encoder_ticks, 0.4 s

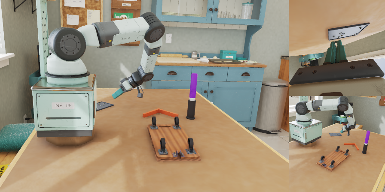R joints -20 75 39 91 8 45 -116, 194 404 65, -70 28 -65, -46 -88 11, 6. Camera 144 -1026 453, 14 95 -26, 99 -14 4
1817,2899,2487,3085,2141,2556,733,6

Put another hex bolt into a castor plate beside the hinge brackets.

1894,2792,2414,3151,2225,2527,907,0
